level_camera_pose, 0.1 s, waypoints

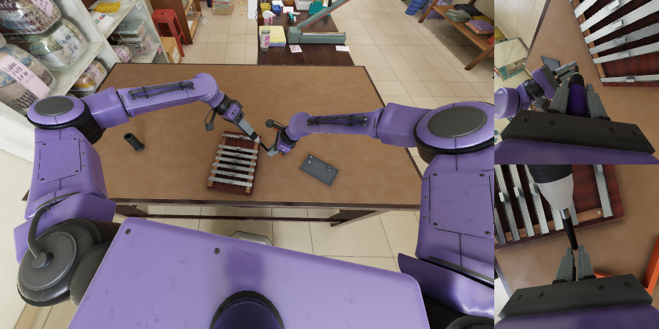R 106 620 404, -37 92 9, 24 0 97, 11. L 1 508 430, 63 76 -14, -49 53 69, 31. Base. Camera 677, 0 88 48, 100 0 0
R527655351463592509524500597011 L500627358563576486451553569031 B500500500

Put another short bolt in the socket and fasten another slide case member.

R528657350462592509523500597011 L496623357563576486450554568021
